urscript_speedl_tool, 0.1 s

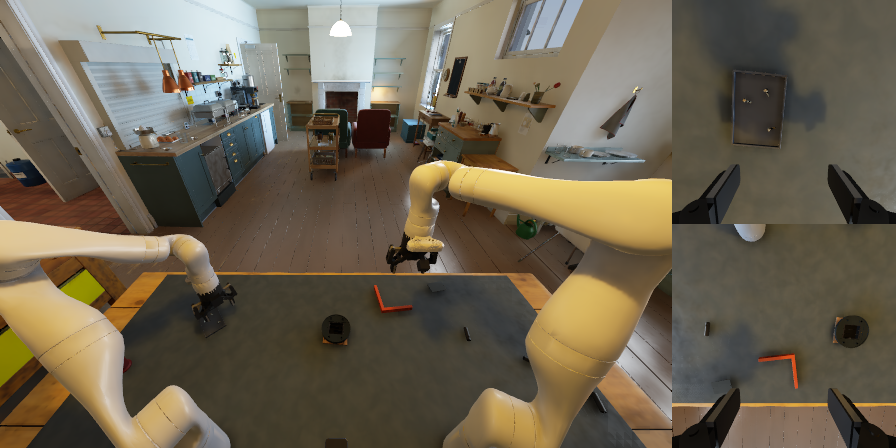R 228 524 497, 0 100 0, -100 0 0, 85. L -440 756 507, 1 100 0, 68 -1 73, 85. Camera 843, 0 58 82, 100 0 0

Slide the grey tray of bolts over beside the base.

speedl(in_tool([0.000, 0.001, 0.000, 0.00, 0.00, 0.00]), a=5) # right
rq_move(0) # right
speedl(in_tool([0.122, -0.107, 0.051, 0.01, 0.02, 0.26]), a=5) # left
rq_move(0) # left
